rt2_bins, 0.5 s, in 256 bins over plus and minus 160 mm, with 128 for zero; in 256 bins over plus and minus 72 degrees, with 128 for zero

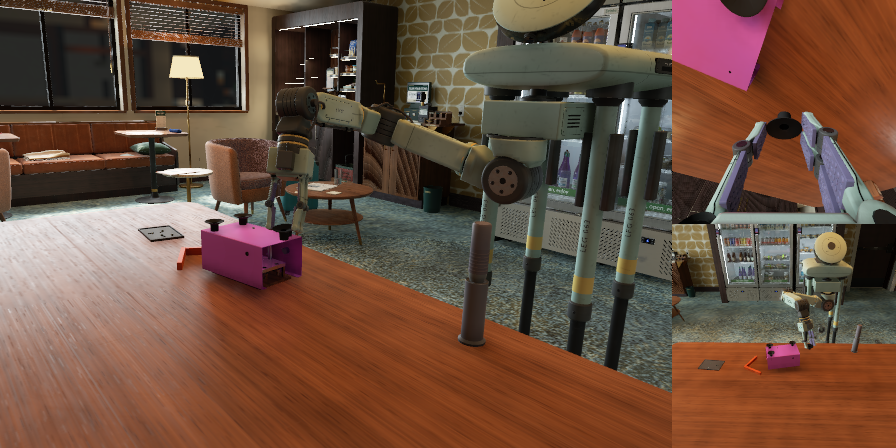R 741 -173 167, 28 22 -94, -63 78 0, 43. Base. Camera 1305 698 419, -61 -76 -24, -78 62 2

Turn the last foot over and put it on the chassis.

0 127 67 117 135 119 114 173 128 128 128
